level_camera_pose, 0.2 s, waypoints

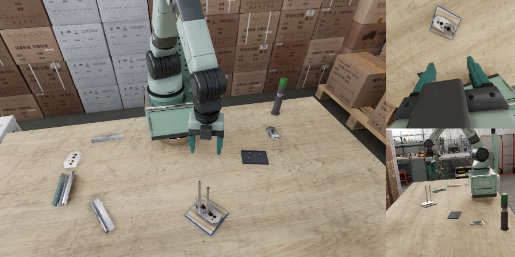R 31 519 512, 0 100 0, -100 0 9, 69. Camera 800, -1 65 76, 100 1 0
R508630378500600500400500509069

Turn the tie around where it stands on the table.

R508634372500600500407500536022
